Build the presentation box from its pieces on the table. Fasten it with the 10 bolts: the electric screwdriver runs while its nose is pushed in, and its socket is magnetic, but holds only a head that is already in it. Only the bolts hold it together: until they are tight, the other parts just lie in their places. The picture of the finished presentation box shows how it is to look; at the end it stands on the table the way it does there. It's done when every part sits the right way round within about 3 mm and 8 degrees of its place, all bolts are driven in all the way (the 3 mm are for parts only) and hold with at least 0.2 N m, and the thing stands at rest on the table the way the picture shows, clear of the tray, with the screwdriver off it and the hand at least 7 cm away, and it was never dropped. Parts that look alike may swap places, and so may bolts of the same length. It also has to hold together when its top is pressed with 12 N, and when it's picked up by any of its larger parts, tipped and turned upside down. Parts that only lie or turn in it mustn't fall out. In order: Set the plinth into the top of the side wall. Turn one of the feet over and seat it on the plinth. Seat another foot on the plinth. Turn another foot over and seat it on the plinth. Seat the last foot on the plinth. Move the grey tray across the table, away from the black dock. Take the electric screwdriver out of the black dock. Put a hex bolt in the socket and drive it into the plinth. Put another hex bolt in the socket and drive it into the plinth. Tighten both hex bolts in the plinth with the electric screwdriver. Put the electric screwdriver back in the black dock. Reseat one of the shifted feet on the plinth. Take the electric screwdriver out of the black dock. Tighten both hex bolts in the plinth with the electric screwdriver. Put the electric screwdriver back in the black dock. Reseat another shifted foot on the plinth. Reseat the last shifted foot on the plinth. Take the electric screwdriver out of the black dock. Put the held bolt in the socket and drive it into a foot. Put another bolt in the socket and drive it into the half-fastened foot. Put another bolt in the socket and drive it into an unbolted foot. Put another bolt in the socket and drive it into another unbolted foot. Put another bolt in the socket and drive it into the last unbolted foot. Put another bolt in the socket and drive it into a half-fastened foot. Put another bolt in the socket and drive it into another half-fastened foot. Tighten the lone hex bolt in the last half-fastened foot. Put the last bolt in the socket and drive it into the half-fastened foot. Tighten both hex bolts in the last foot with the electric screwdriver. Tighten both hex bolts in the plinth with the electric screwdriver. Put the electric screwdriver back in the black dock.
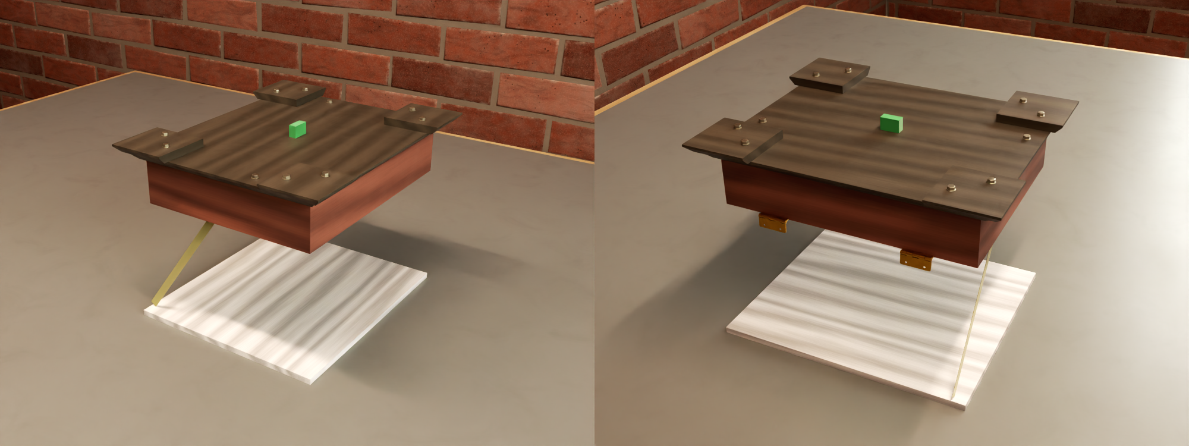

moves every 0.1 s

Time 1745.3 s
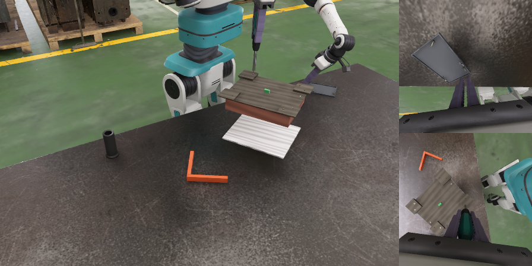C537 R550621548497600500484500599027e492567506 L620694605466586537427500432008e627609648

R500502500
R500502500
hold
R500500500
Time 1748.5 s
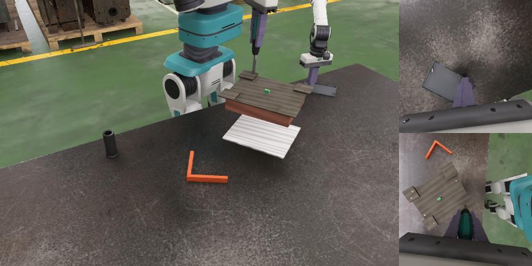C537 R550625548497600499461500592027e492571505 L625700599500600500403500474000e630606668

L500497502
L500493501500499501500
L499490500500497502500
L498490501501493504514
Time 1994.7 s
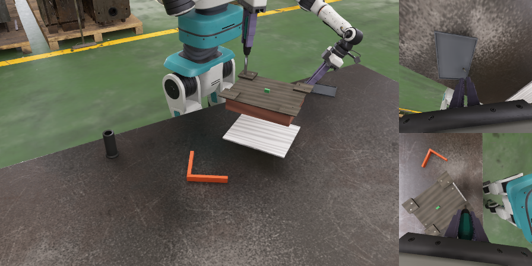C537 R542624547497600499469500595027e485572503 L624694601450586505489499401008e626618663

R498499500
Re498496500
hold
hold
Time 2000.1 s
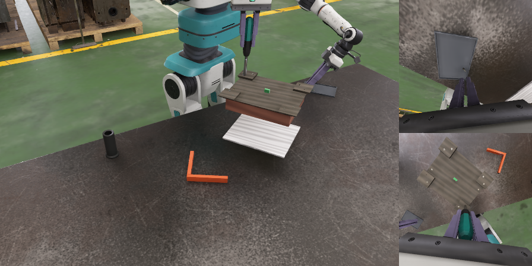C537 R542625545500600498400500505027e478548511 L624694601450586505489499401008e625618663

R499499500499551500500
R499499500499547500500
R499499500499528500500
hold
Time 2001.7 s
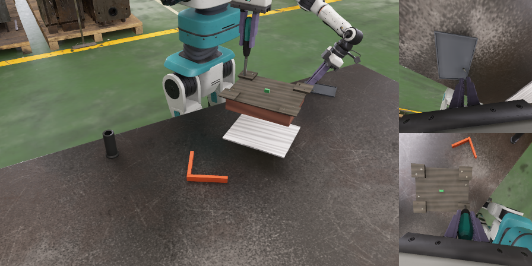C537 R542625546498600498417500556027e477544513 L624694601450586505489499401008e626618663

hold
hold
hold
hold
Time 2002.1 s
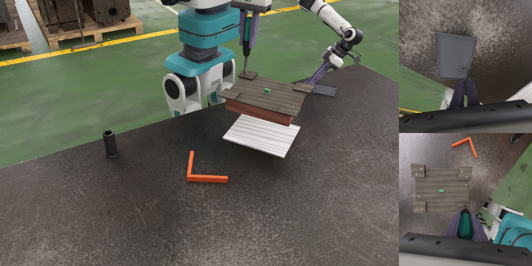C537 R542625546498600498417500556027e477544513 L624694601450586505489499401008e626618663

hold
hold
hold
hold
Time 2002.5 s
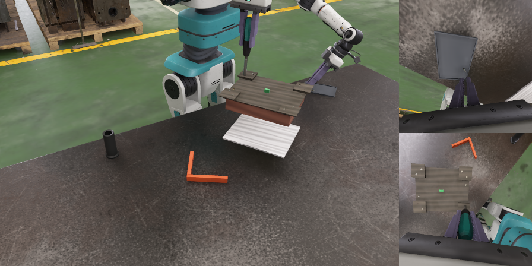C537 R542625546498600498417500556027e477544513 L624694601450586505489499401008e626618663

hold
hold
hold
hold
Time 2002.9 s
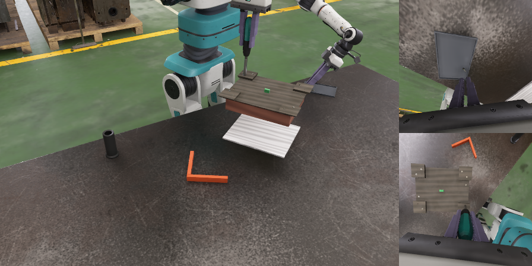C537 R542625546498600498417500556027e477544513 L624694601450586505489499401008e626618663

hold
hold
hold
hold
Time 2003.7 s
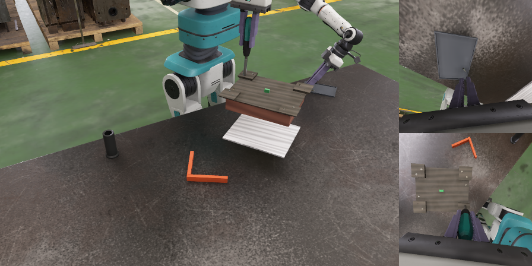C537 R542625546498600498417500556027e477544513 L624694601450586505489499401008e626618663

hold
hold
hold
hold
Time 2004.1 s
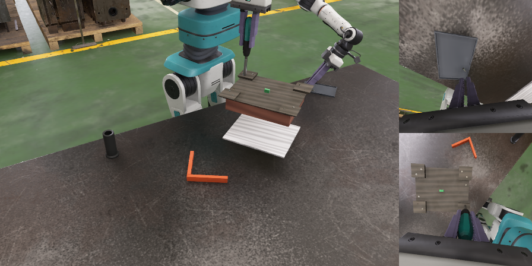C537 R542625546498600498417500556027e477544513 L624694601450586505489499401008e626618663

hold
hold
hold
hold
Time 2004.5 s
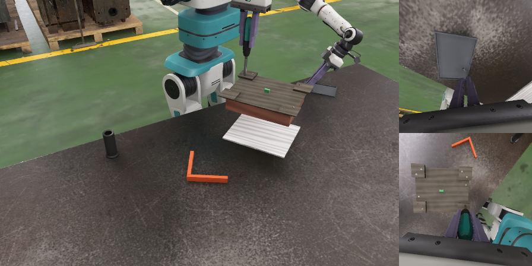C537 R542625546498600498417500556027e477544513 L624694601450586505489499401008e626618663

hold
hold
hold
hold
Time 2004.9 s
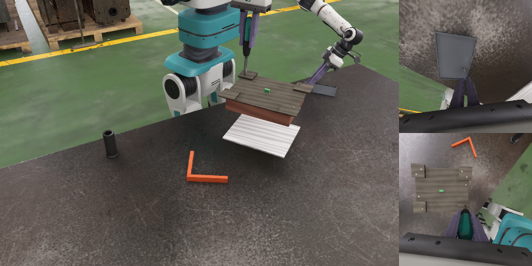C537 R542625546498600498417500556027e477544513 L624694601450586505489499401008e626618663

hold
hold
hold
hold
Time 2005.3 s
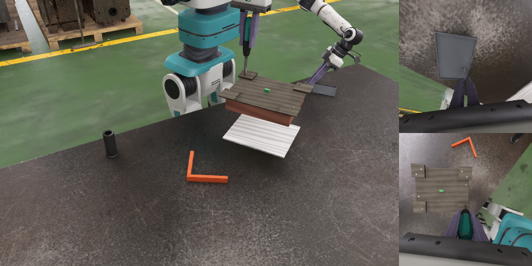C537 R542625546498600498417500556027e477544513 L624694601450586505489499401008e626618663

R500498499
R500496500
R500495500
R501494500499499500500
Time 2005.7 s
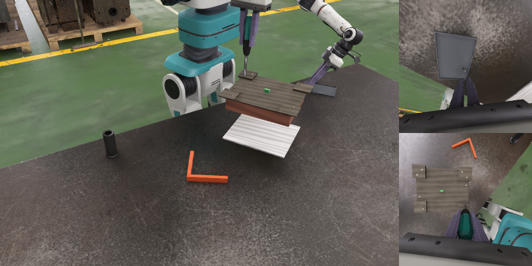C537 R542624546498600497417500556027e477543514 L624694601450586505489499401008e626618663

R501496500500491500500
R501498500501477501500e500503497
R500500501502464501500
R500499501502457501500
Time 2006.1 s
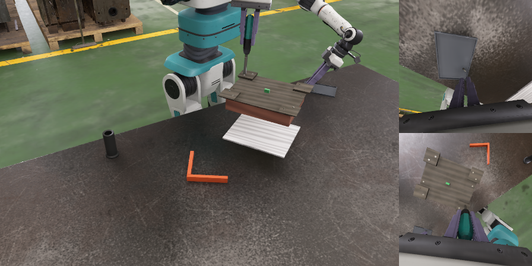C537 R542623546498600498402498518027e478545513 L624694601450586505489499401008e626618663

R501499500501454501500
R502499500501452501500e503509495
R501500501501452501500
R501499501501452500500
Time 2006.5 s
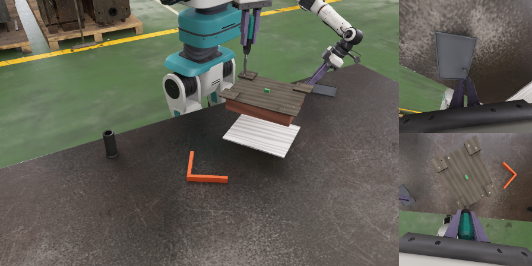C537 R543623546498600498415497448027e479550510 L624694601450586505489499401008e626618663

R501500500502452500500
R500500500502452501500e503508496
R500500500501452501500
R501499501501452501500
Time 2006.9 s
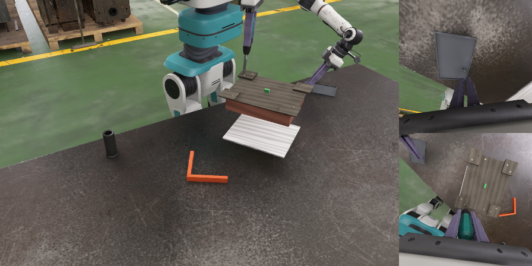C537 R543624545498600499473498404027e480554508 L624694601450586505489499401008e625618663

R500499501501452501500
R501499500502452500500e502508497
R500500500502452500500
R500499500501452501500
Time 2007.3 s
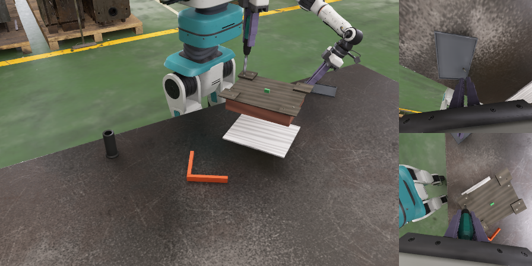C537 R543624545498600499544500410027e481558506 L624694601450586505489499401008e625618663

R501499500501452501500
R502499500502452501500e503506498
R501499500502452501500
R501498501501452500500
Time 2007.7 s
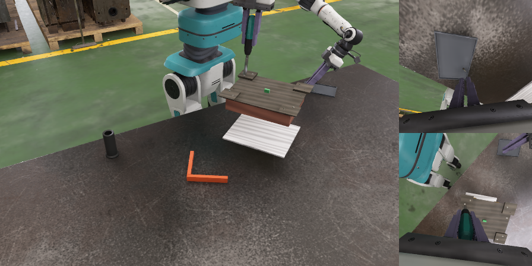C537 R544623545497600500593503464027e483562505 L624694601450586505489499401008e625618663

R501499501501452500500
R500499500501452500500e502507498
R501499499502452500500
R501500500502451501500
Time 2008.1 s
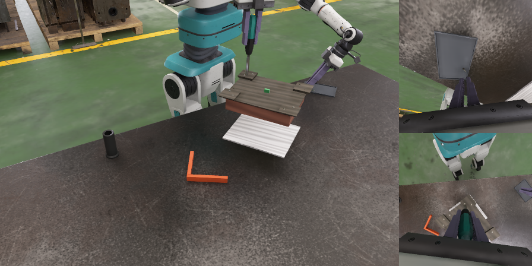C537 R545623546497600500593502536027e484566504 L624694601450586505489499401008e625618663

R501500500501451500500e504506499
R500499500501452500500
R500499501501452500500
R501500501501452500500e503507499
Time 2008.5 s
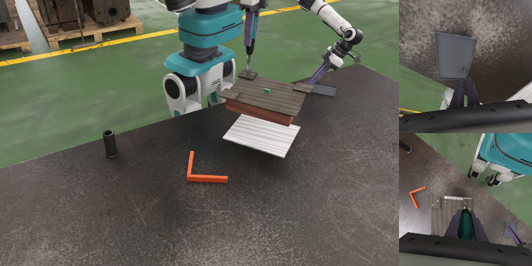C537 R545623546498600500544501590027e486570504 L624694601450586505489499401008e625618663

R501500500501459500500
R501499500501472500500
R501499501501484500500
hold
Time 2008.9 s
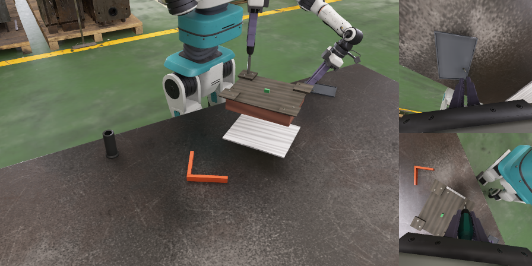C537 R545623546497600500508500600027e486572504 L624694601450586505489499401008e626618663

R500500500500499500500
R500500500
hold
R500500500
hold
R500500500
hold
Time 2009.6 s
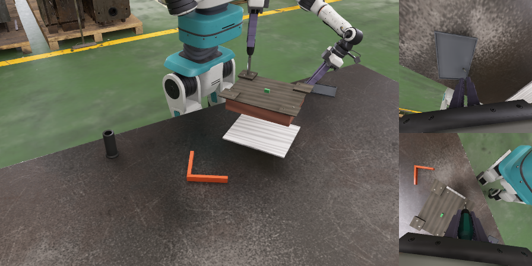C537 R545624546497600500508500600027e487572504 L624694601450586505489499401008e626618663

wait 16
R499499500
R498499500
R498498500
R497499500
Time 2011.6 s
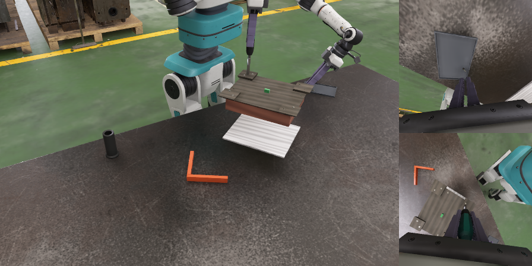C537 R545624546497600500508500600027e486572503 L624694601450586505489499401008e626618663

R497500500
R497500500
R497499500
R496499500
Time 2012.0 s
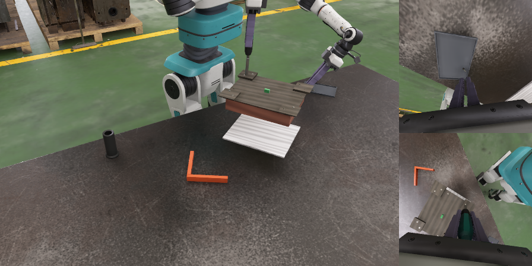C537 R543624546497600500508500600027e485572503 L624694601450586505489499401008e626618663

R496499500
R497499501
R498499501
hold
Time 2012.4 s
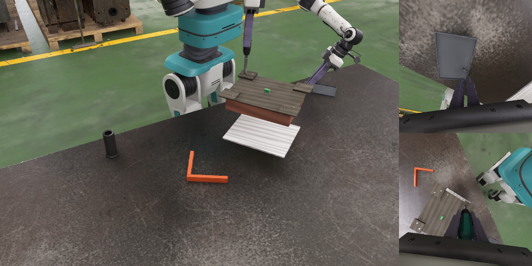C537 R542624546497600500508500600027e484572503 L624694601450586505489499401008e626618663

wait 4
R500500500
R500501499
R499502499500502500500
R500502500500511500500
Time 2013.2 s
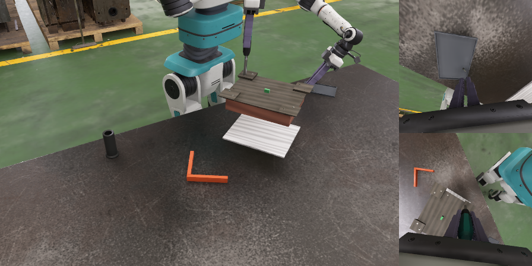C537 R542625546497600500509500600027e483573503 L624694601450586505489499401008e626618663

R500502501500521500500e498495500
R500502501500525500500
R500502501500525500500
R499501501500525500500
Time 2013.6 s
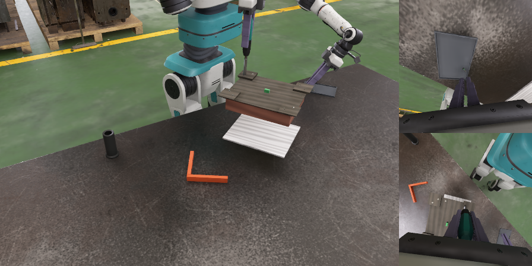C537 R542625546498600501542500591027e483571503 L624694601450586505489499401008e625618663

R499501500500525500500
R500502500500525500500
R501502499500525500500
R501502500500525500500e497495501
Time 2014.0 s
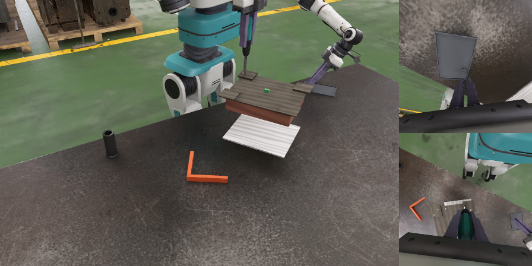C537 R542625546498600502573500568027e482570503 L624694601450586505489499401008e625618663

R501501500500525500500
R501501500500525500500
R501502500500524500500
R500502500500520500500
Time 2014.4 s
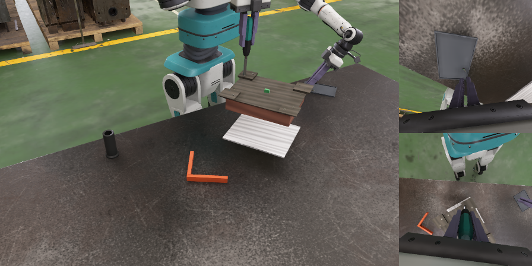C537 R542625547499600503593500537027e481568504 L624694601450586505489499401008e626618663

R499502500500515500500
hold
R500502500499502500500
hold
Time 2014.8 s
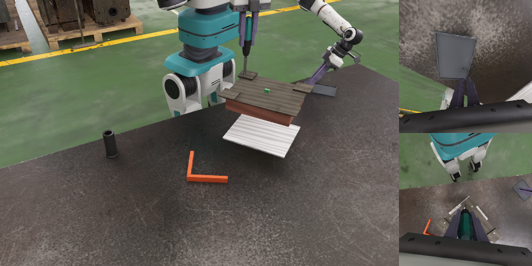C537 R542625547500600503597499523027e480568504 L624694601450586505489499401008e626618663

hold
hold
hold
R500500500
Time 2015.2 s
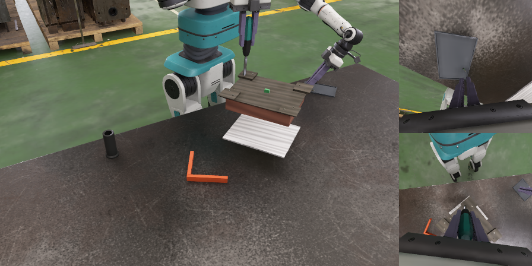C537 R542625547500600502597500523027e480568504 L624694601450586505489499401008e626618663

R501499499
R501498499
hold
hold
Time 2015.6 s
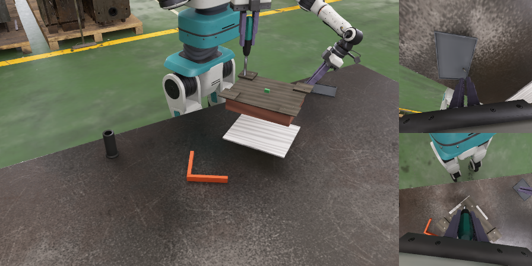C537 R543624546500600502597500523027e481568504 L624694601450586505489499401008e626618663

hold
hold
hold
hold
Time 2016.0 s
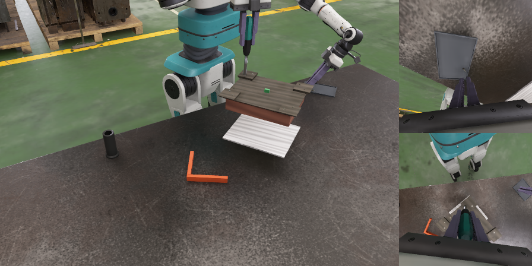C537 R543624546500600502597500524027e481568504 L624694601450586505489499401008e626618663

hold
hold
R499501500
R499502501500499500500
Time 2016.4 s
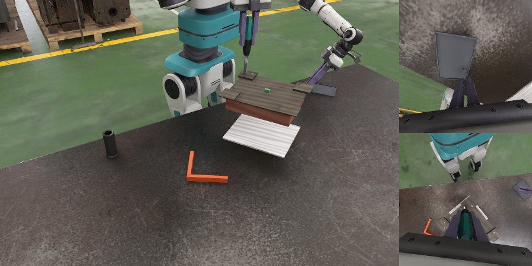C537 R542625546500600502597500524027e480568504 L624694601450586505489499401008e626618663

R500502501500491500500
R500502501501481500500
R500502501501476500500e501502499
R499502500500475500500
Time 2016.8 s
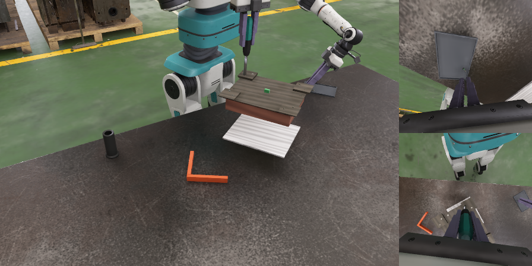C537 R542625547499600502589500546027e481569503 L624694601450586505489499401008e626618663

R499501500500475500500
R499501500500475500500
R499501499500475500500
R500501499500475501500
